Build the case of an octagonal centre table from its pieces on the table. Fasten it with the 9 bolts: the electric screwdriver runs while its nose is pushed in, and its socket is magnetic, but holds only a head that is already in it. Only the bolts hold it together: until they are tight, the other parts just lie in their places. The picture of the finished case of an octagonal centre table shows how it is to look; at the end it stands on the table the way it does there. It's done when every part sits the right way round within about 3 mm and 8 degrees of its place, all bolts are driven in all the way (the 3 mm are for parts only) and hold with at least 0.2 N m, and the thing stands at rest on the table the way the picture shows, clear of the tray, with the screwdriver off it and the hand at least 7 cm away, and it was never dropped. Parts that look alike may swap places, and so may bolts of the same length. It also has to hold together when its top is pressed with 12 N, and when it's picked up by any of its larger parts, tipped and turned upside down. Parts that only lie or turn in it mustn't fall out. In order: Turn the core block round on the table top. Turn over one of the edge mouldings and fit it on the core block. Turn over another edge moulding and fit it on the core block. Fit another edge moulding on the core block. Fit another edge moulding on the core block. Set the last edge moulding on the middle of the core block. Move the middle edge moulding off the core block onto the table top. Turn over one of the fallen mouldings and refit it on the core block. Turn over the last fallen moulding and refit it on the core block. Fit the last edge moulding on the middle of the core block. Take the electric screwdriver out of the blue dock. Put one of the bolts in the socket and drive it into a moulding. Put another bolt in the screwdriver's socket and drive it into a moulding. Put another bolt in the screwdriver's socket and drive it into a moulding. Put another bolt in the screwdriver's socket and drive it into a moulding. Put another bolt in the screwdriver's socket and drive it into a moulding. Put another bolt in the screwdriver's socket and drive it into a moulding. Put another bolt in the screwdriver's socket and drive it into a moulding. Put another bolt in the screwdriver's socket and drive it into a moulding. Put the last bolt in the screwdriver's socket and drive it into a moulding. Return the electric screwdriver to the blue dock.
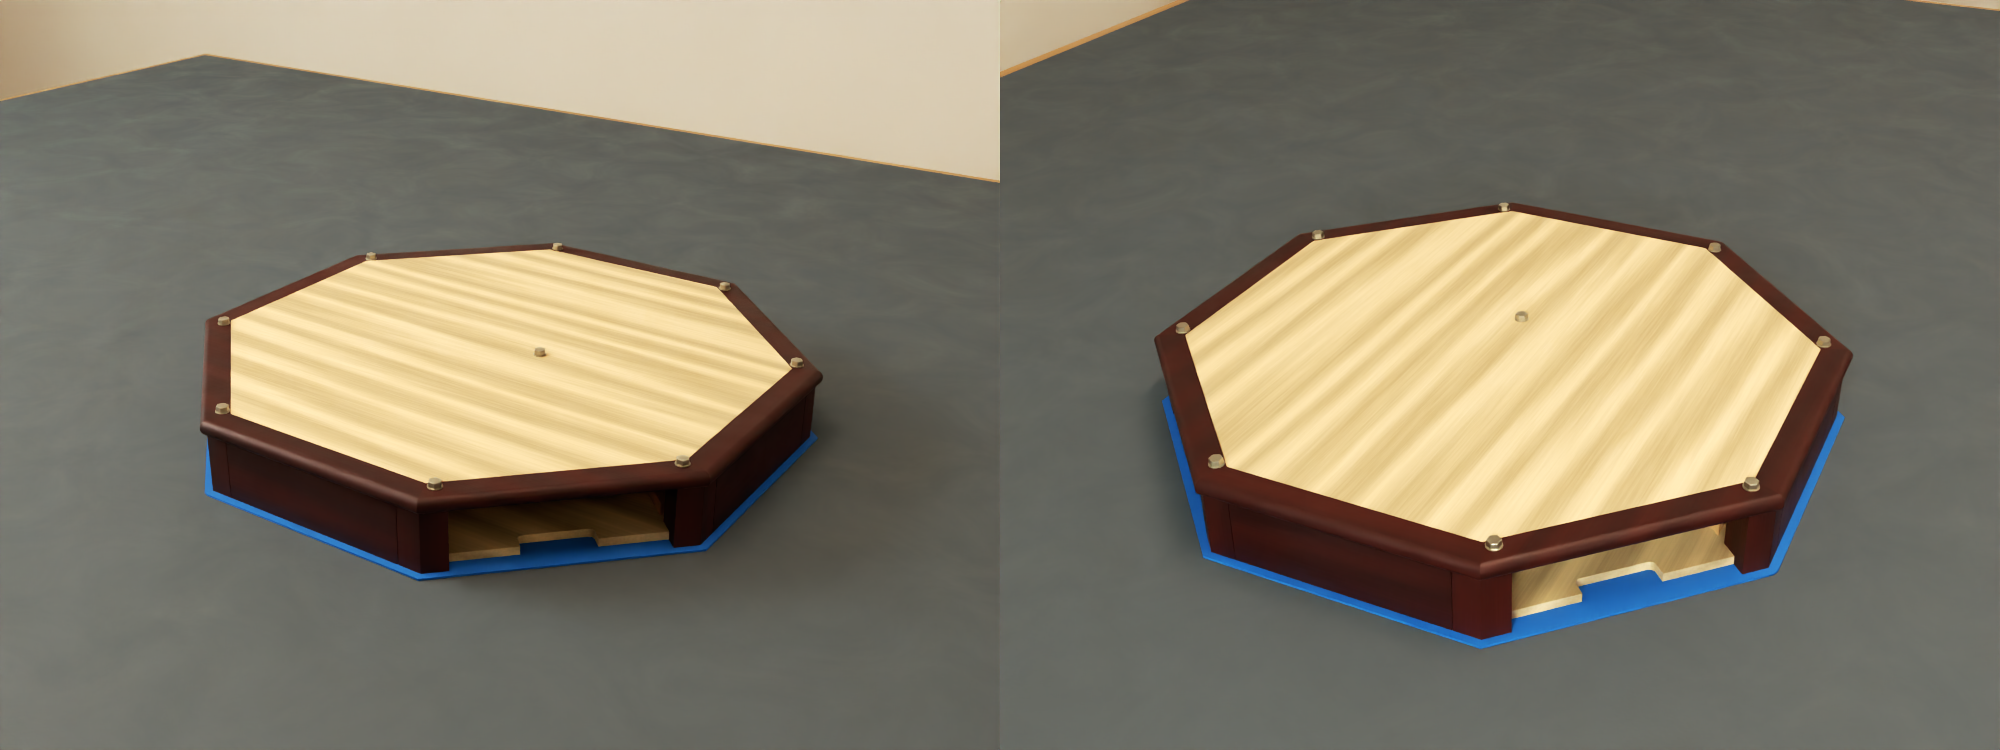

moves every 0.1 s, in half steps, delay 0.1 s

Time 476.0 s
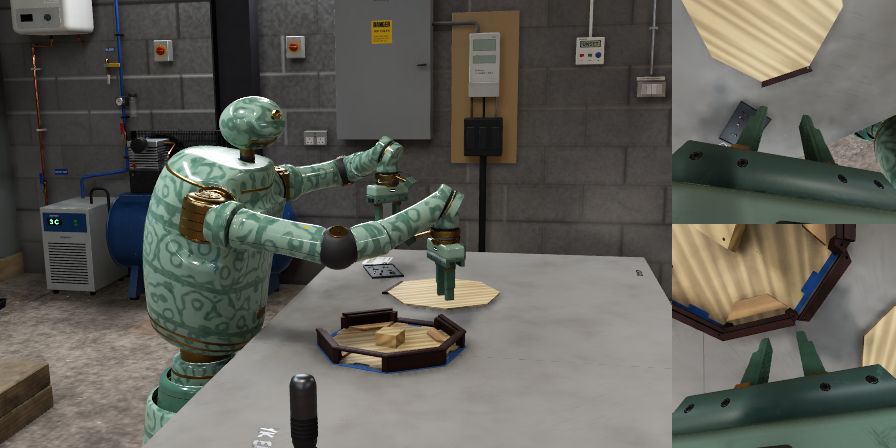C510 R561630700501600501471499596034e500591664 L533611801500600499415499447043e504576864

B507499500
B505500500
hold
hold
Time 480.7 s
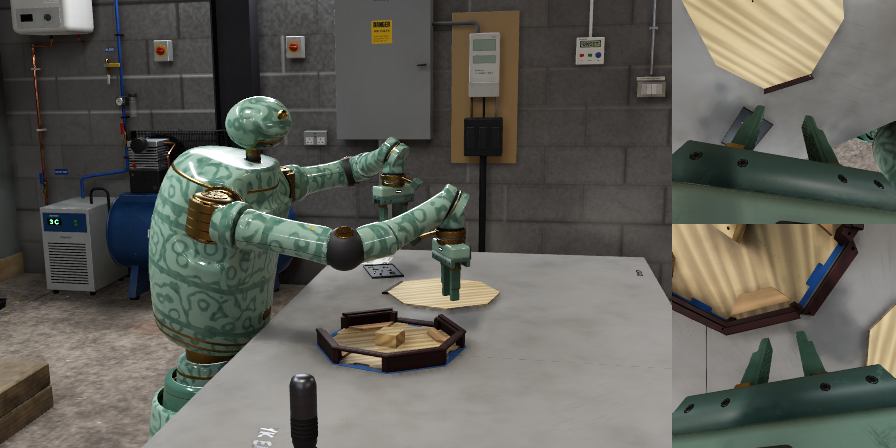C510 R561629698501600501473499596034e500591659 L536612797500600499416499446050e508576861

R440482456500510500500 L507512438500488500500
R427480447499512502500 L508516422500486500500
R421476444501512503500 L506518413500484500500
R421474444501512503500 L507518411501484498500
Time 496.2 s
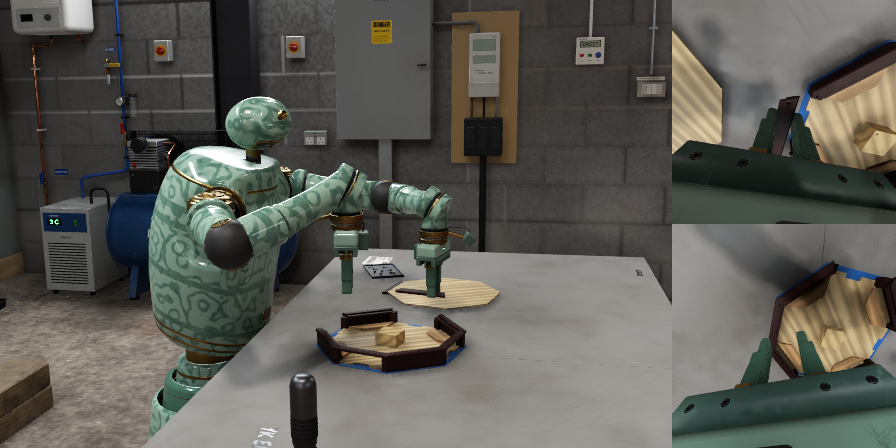C510 R503612654499600500505500600034e449577611 L555634717500600500455500410021e531584785

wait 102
Le501488503
Le501472503
Le501464503
hold
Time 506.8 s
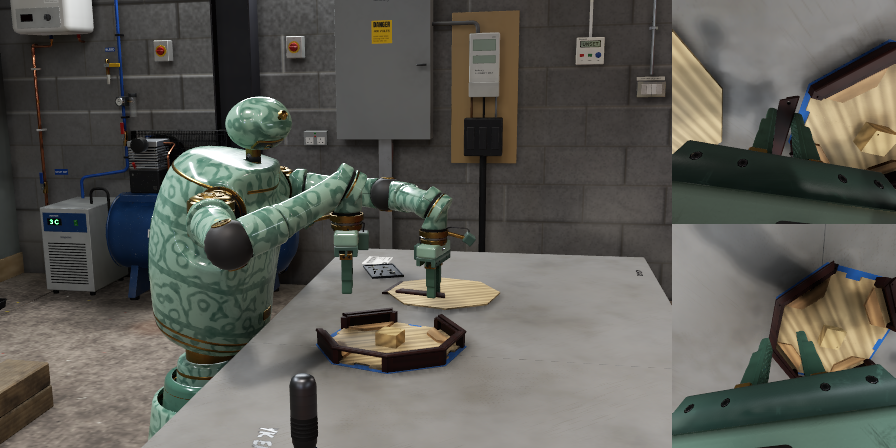C510 R503612654499600500505500600034e449577611 L555634717500600500455500411021e531579786

hold
Le499492502
hold
hold
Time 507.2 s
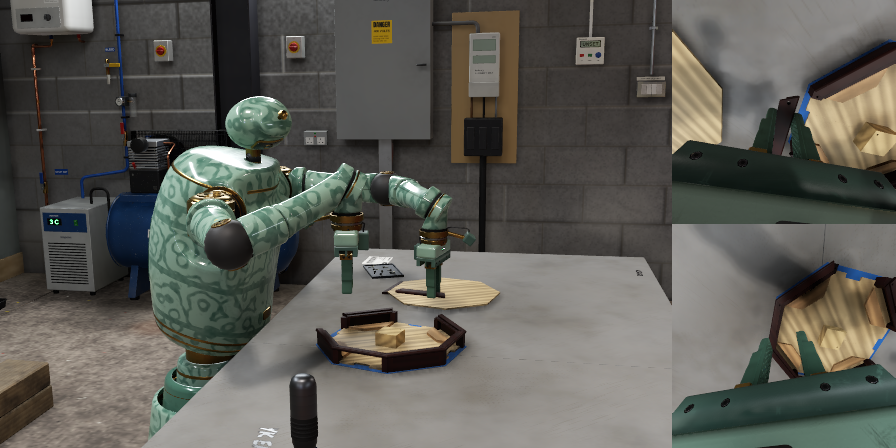C510 R503612654499600500505500600034e448577611 L555634717500600500455500410021e531577786

hold
hold
R498498504500502500505 L497496501497500501496
R500494509506508501500 L494488499490504506500
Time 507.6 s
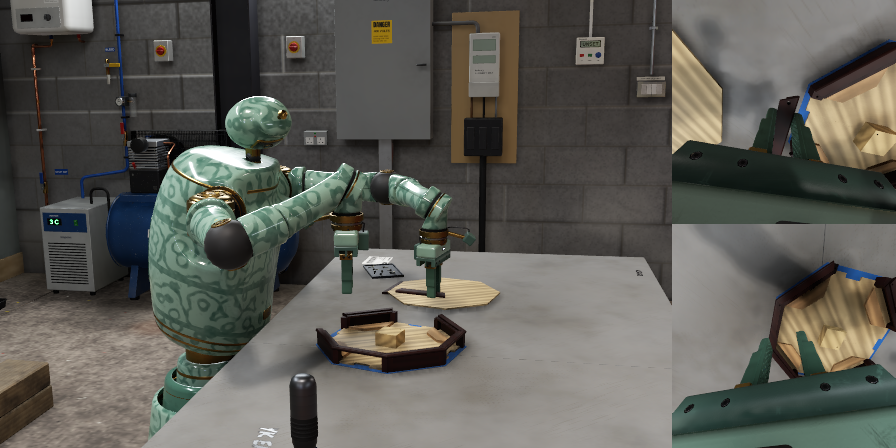C510 R503612654499600500505500600039e449577611 L554634717499600499455499411021e531577786

R501490519513516505500 L487480500480508512500
R504488534522530510500 L477466501465514518500
R508484548532542513500 L469450503454520523500
R509478559538550518500 L461436504441524525500
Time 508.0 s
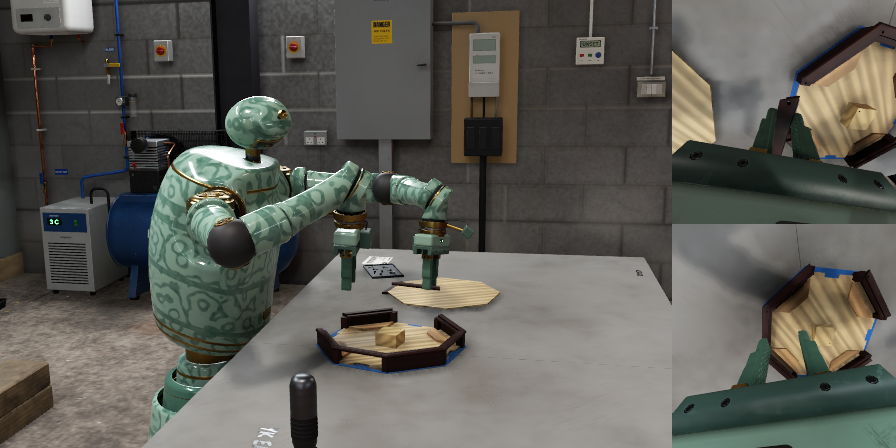C510 R504609661495598517527485595039e450576611 L550627717487596476448473419020e533581798

R510476562540554522500 L457428504435526524500
R511476563541556525500 L455422507430522519500
R511474563541556529500 L454418509426518515500
R512474561539554533500 L454416509424514506500
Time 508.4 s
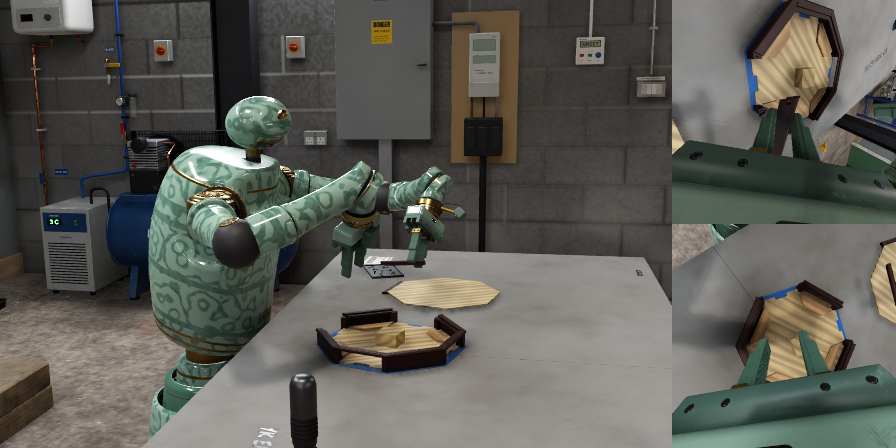C510 R506604675490587549567469568039e452577612 L541610719469570436443432453020e531593817

R513474560540552535500 L456412510425508500500
R513474560541550538500 L458408514424502493500
R513472560542548541500 L459408517426496489500
R514470558540546544500 L464414517434492487500
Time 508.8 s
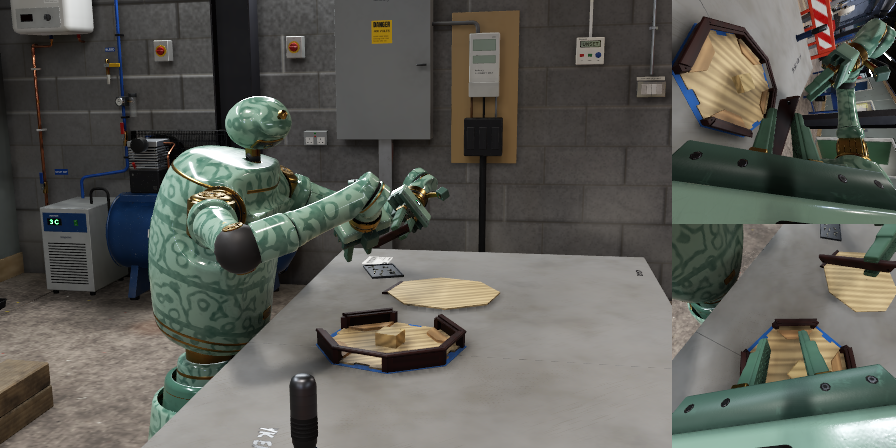C510 R510598688492565575594480528039e453580612 L532591722470528409438421496020e522609830

R513470555539544546500e499532502 L469426515443490487500
R513472552540542547500 L477446513460492490500
R514472553541540550500e496538503 L485466508474494493500
R515472552541536550500 L492484502
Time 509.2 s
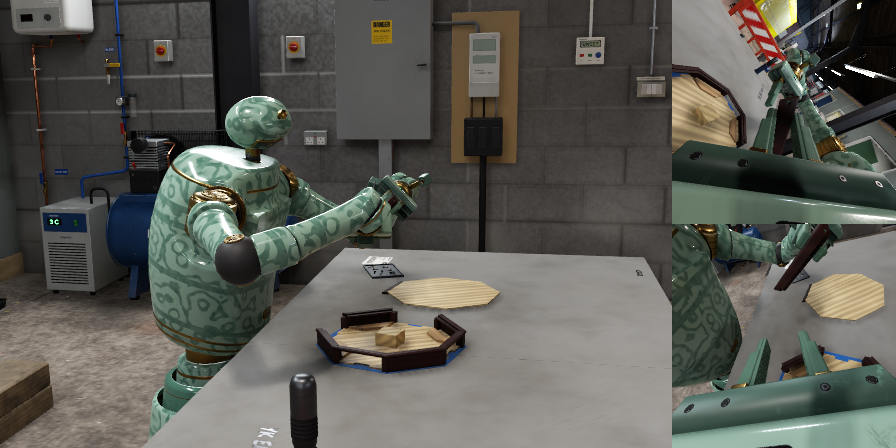C510 R513592700500539592599513495039e453587612 L527579725477501403431429515020e515619832

R514474551541532550500e499546506
R513472548542532552500e499558511
R513474543539528551500e500558513
R513476543534524541500e505552516
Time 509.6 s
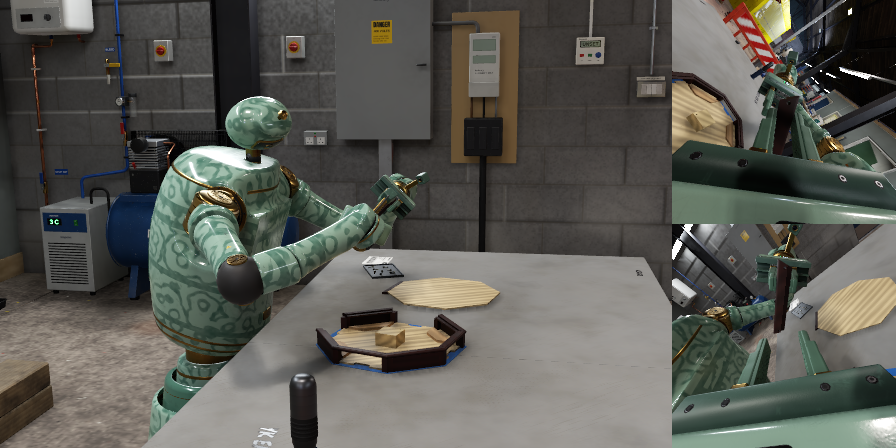C510 R517586710512513598583554483039e453597615 L527579725477500403431429516020e515620832

R512482545529520534500e511544517
R511488542520512522500
R509492539510506510500
R508496541504504505500
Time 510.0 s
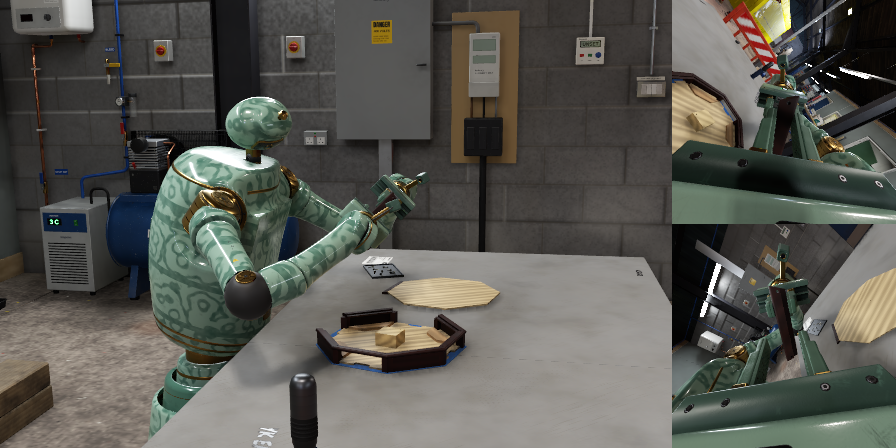C510 R519584719521501598569571485039e457603618 L527579725477500403431429516020e515620832

R509500539
R507502533500500500500
R506502526
R504502518
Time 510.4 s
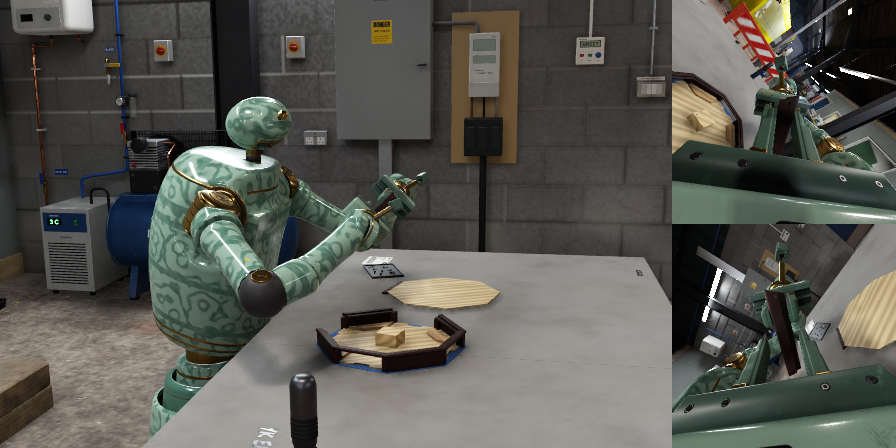C510 R521584727521500598568571485039e463604621 L527579725477500403431429516020e515620832

R501498510
R500498504
R499500502
hold
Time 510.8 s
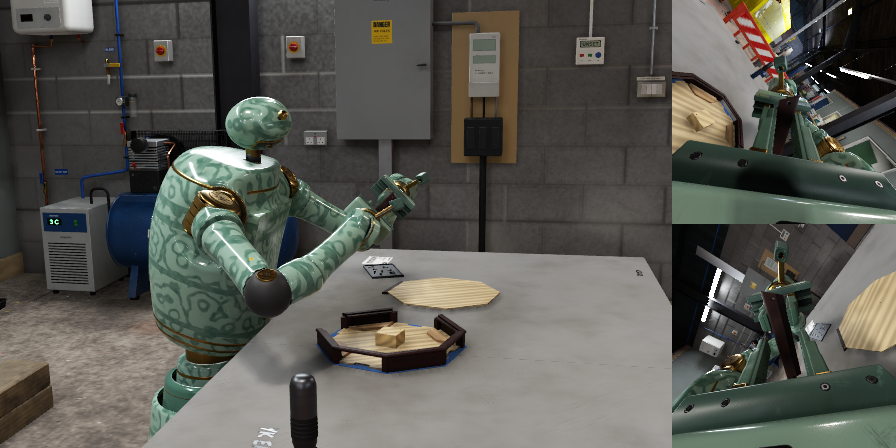C510 R522584728522500598569571485039e464603622 L527579725477500403431429516020e515620832

hold
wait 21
R497498501500500500496
hold
R500500500500500500496
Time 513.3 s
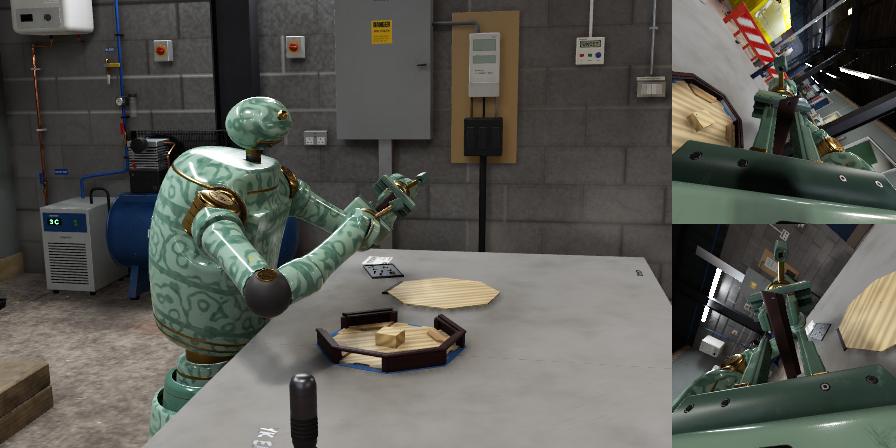C510 R521584728522500598569571485035e464603622 L527579725477500403431429516020e515620832

R500500500
R499500502500500500496
R497498501
R498498499500500500496
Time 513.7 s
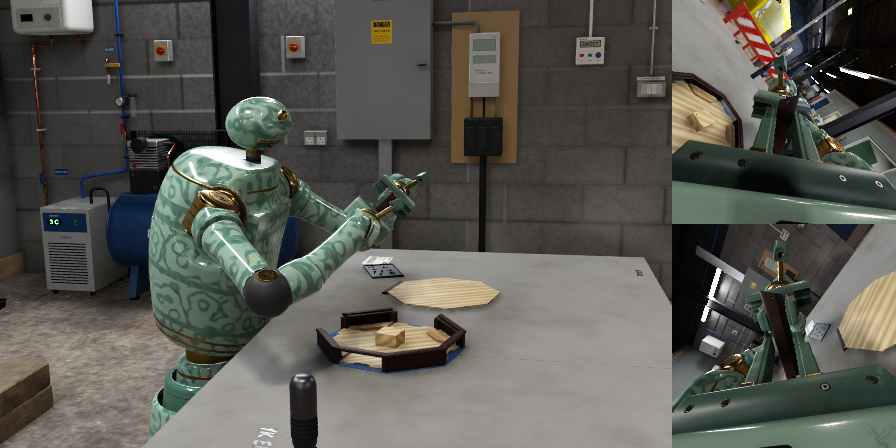C510 R522584728522500598568571485027e464603622 L527579725477500403431429516020e515620832

hold
R499498502500500500496
hold
R497498501501500498496
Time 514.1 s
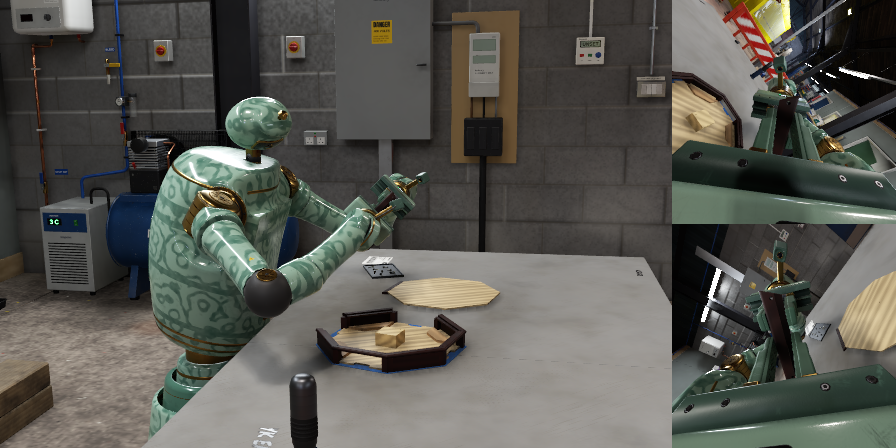C510 R522584728522501598568571484021e464603622 L527579725477500403431429516020e515620832

hold
hold
hold
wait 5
L500500500500500500523
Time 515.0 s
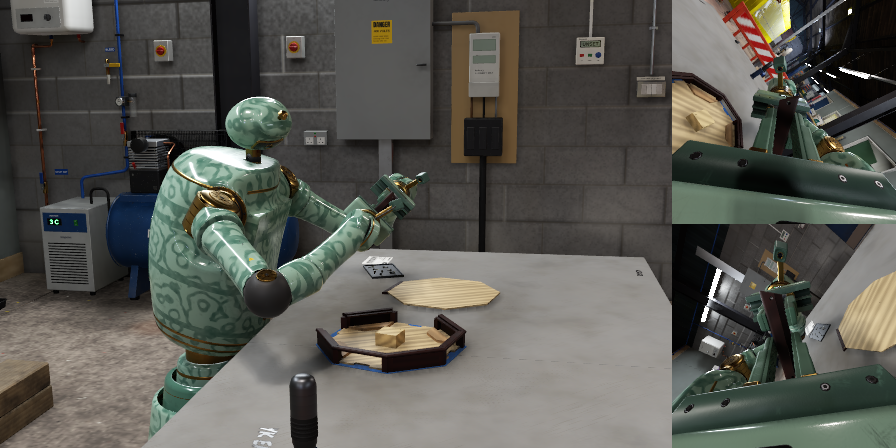C510 R522584728522500598569571484021e464604622 L527579725477500403431429516020e515620832

hold
hold
hold
hold
L500498509
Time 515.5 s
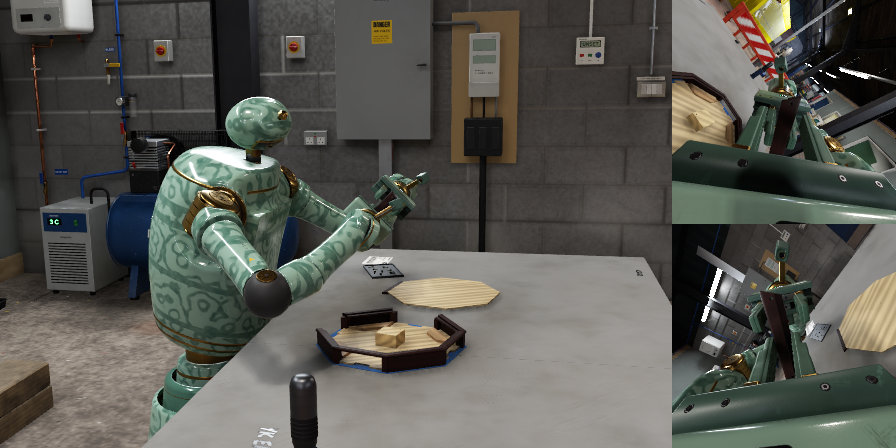C510 R522584728522500598569571485021e464604622 L527579725477500403431429516043e515620832

L503498520
L508500536501500498500
R500500500499500502500 L511504551505500496500
R503506499496498507500 L511512563515504492500
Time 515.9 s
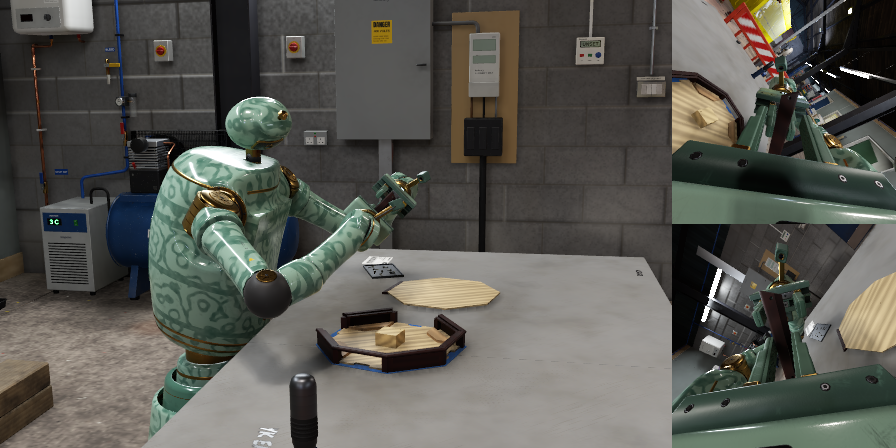C510 R522585728522501598568572484021e464604622 L529580734477503403430430514043e512619838

R504514497492494511500 L511518572527510487500
R509528496483490523500 L506528576540514481500
R515540494475486539500 L504538577552516476500
R519550490465486547500 L504544577562514474500
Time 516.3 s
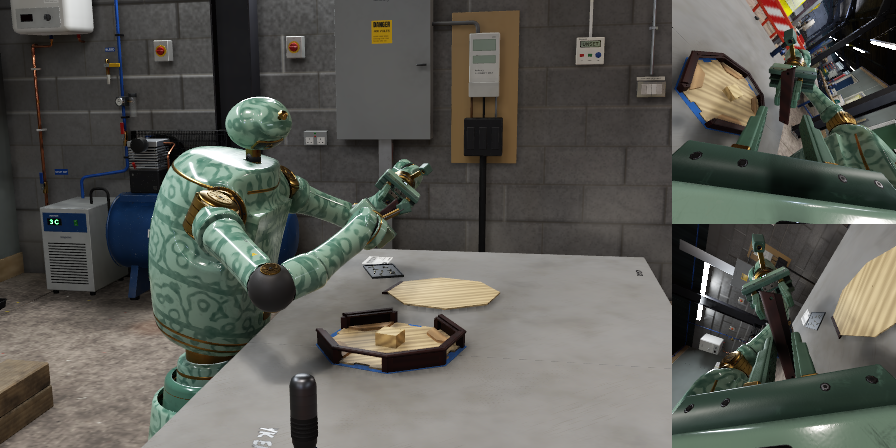C510 R524590727513515598556580480021e468598622 L530585748471532410422437503043e512606849

R521558486458490552500 L506548581565510472500
R524560486453496549500 L509546584564506474500
R526560482449502548500 L510544590565500476500
R526558482445510543500 L511546593567494477500
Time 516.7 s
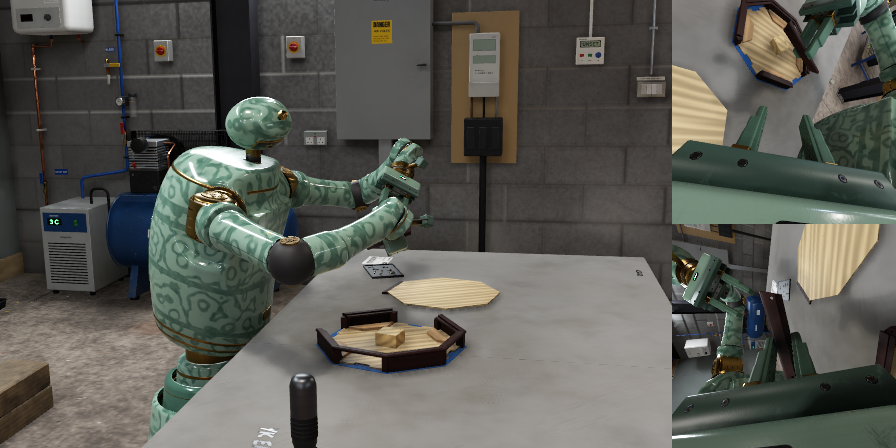C510 R530605723496553585521583449021e478585627 L532597769480578441411460477043e513590856

R524554481442516539500 L510546594566492479500
R524552481441522534500 L511542597562488481500
R525550479442526528500 L513540598559484484500
R526548478441530520500e536428556 L512536591551482486500
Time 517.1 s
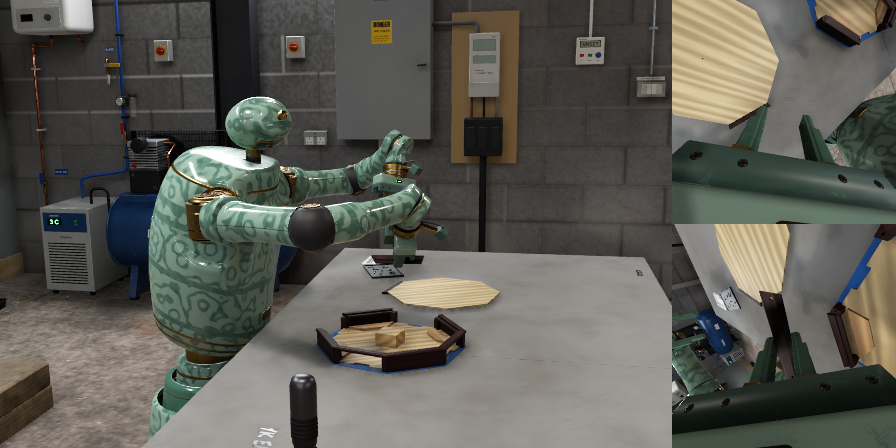C510 R535615720491580560495559420021e488571636 L534605787493597475411483458043e509581860

R524546477440534515500 L508530577541484491500
R523544478441538509500 L505522557531488494500
R523544478444538502500 L505514537521492495500
R520546479451534498500 L504506518
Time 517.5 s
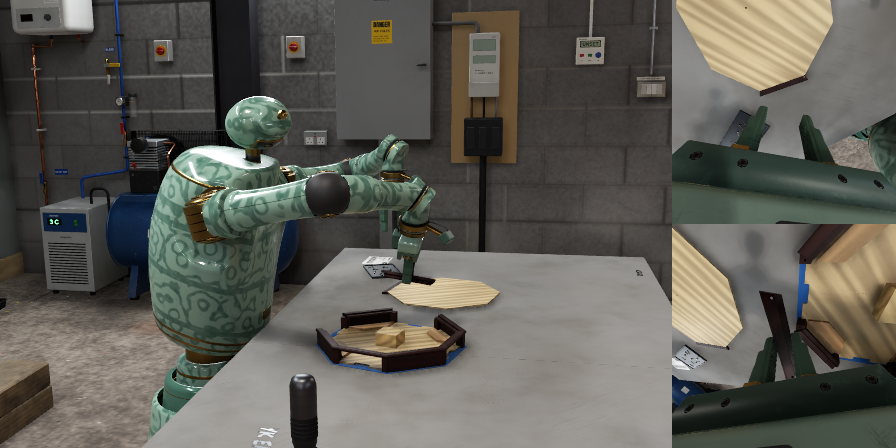C510 R541627714496598517464514408021e495558651 L536611800500600498415499447043e506578863

R518546484459530496500 L500500504504498500500
R512546491473520495500
R506542494486510497500
R499534497
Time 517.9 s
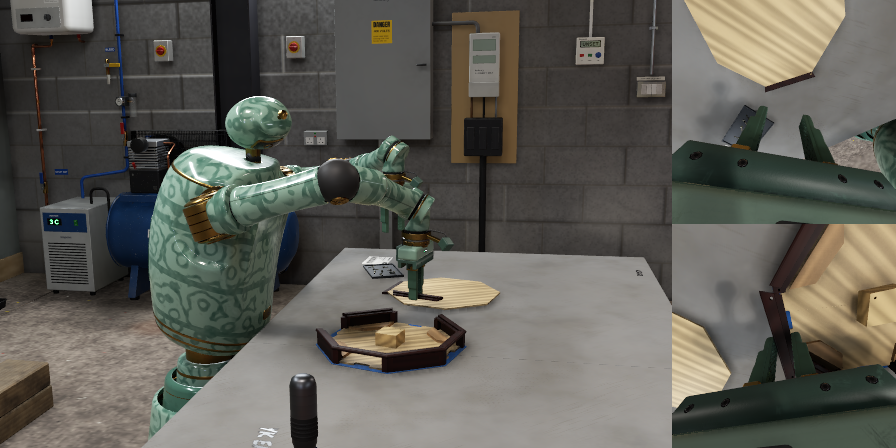C510 R544636712499600500453499412021e499556661 L536611800499600500415499447043e507577863

R497522501
R496512503500500500500
hold
hold
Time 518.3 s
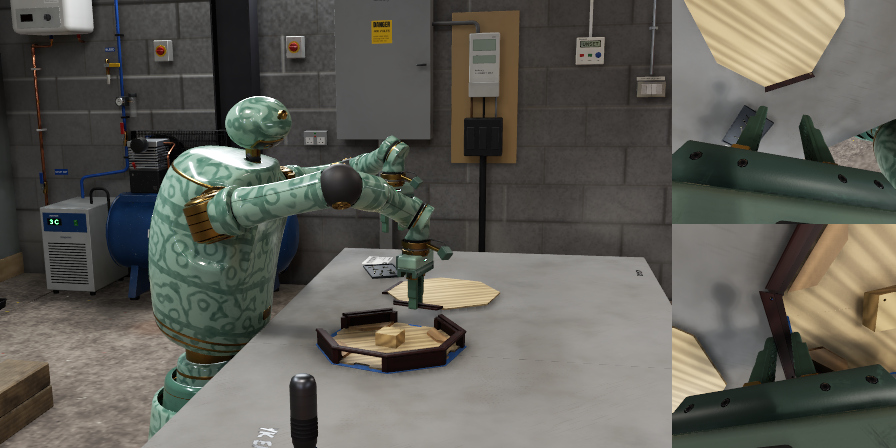C510 R543639712499600499452499412021e499558661 L536611800499600500415499447043e507577863

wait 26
R500500500
R500502500
R500504500
R498508499
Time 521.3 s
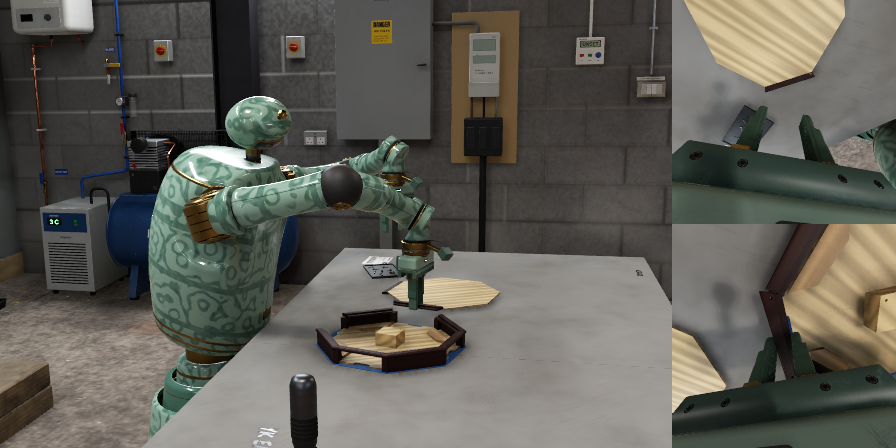C510 R544640712499600499452499412021e500558661 L536611800499600500415499447043e507577863

R498510499
R498510499
R498508499
R498508499
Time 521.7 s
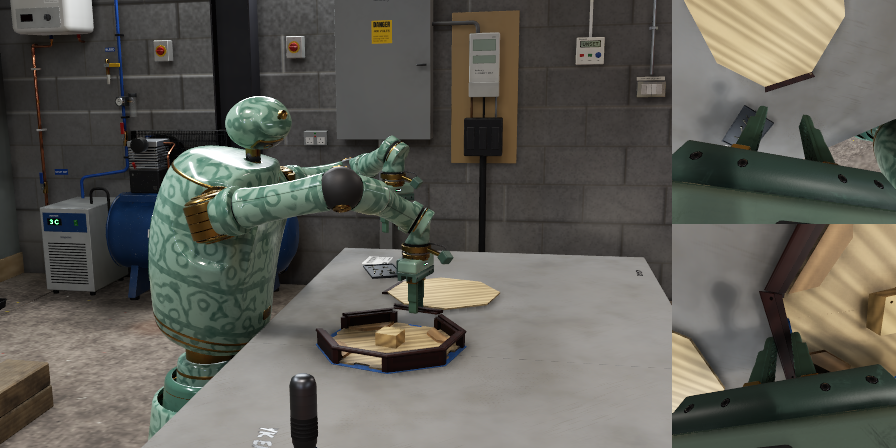C510 R543642711499600499452499412021e500560661 L536611800499600500415499447043e507577863

R498508499
R498504499
R497502496
hold
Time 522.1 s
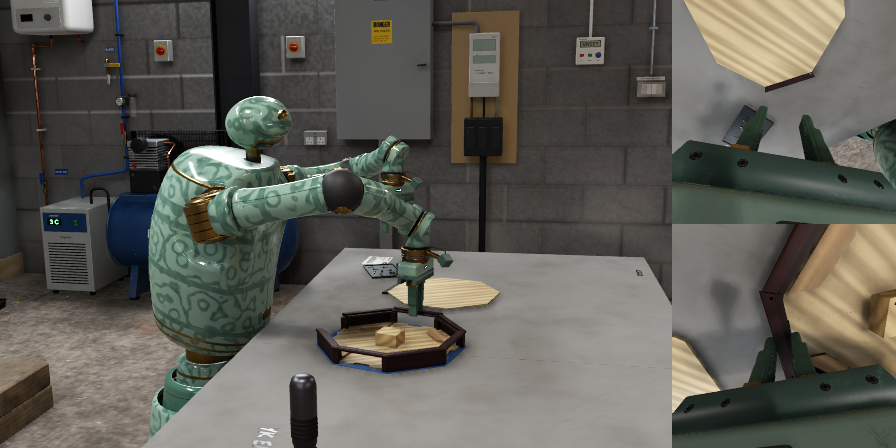C510 R543644711499600499452499412021e500561661 L536611800499600500415499447043e507577863

R497500496
R497502496
hold
R499502497
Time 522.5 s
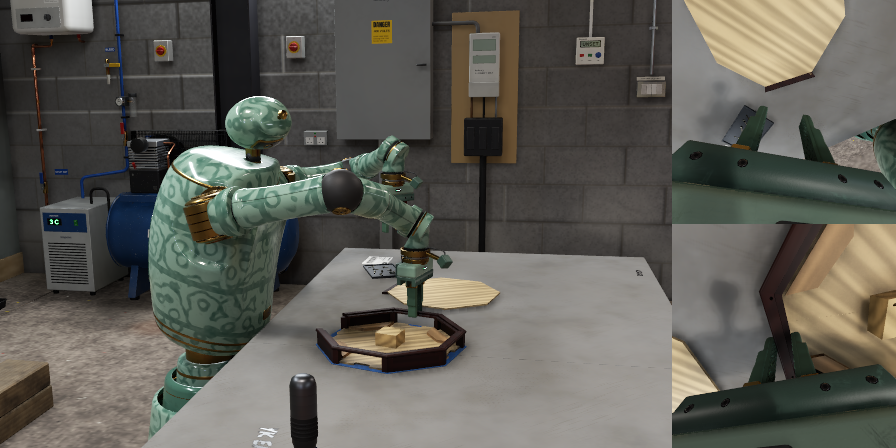C510 R543644711499600499453499412021e500561660 L536611800499600500415499447043e507577863

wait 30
R498502499500500500514
R498502499500500500512
hold
R500498500
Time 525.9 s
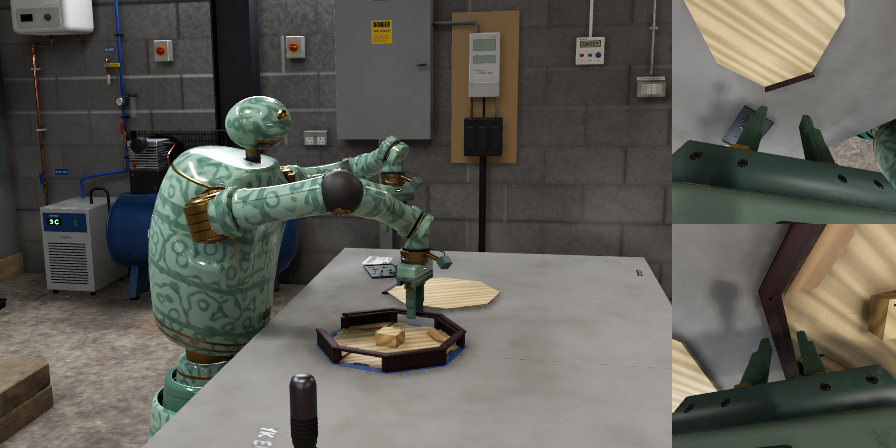C510 R543644710499600499453499412033e500561660 L536611800499600500415499447043e507577863

R500494500
R500490500
R498480499
R496466498
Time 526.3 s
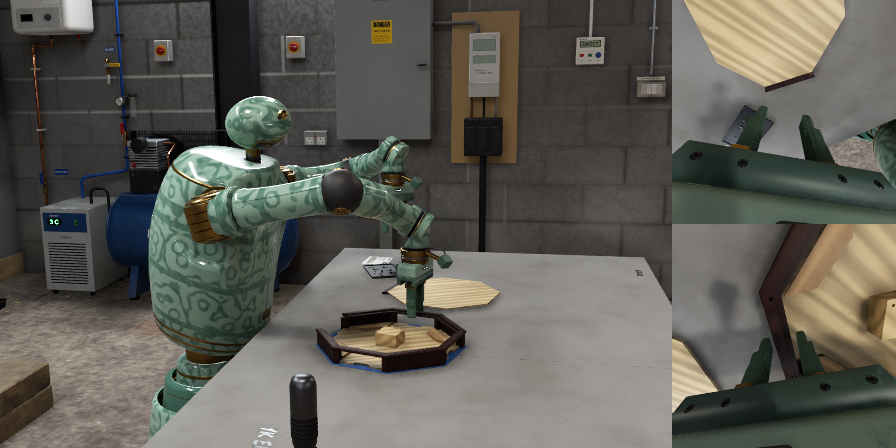C510 R543642710499600499453499412033e499560660 L536611800499600500415499447043e507577863

R496456500
R497454501
R499458502
R499470502
